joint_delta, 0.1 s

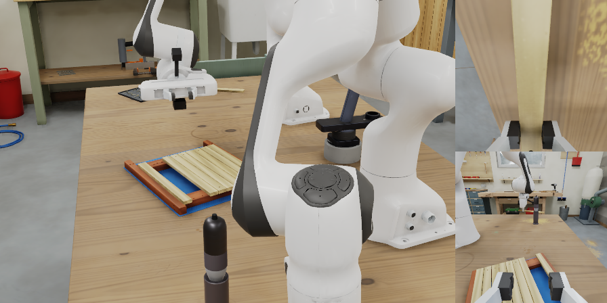R joints -13 17 30 146 103 77 -164, 430 -46 196, 0 100 0, 100 0 0, 36. L joints -29 26 -23 131 15 28 -69, 357 786 68, -6 1 -100, -9 -100 -1, 21. Camera 587 1299 625, -18 -90 -40, -98 21 -2

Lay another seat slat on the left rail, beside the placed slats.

R500499500500500500500500 L600422406536392584649479
